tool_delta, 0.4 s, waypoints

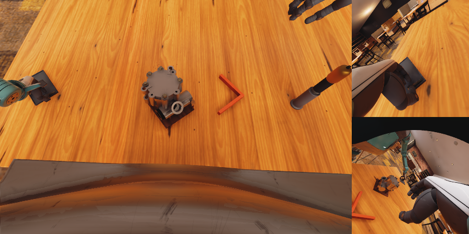R 319 283 399, -39 90 16, -91 -37 -18, 48, tips 15 16 124, 21 78 125, 4 79 125. L -517 582 351, 8 99 6, 62 0 -79, 6, tips 17 -32 107, 18 -62 108, 7 -43 74. Base. Head 3 66. Camera 592, 0 92 40, 100 0 0

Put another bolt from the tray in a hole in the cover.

R500500500500500500501t500500500i500500500m500500500 L498492506498500516499t500500499i500501500m499500501 B500500500
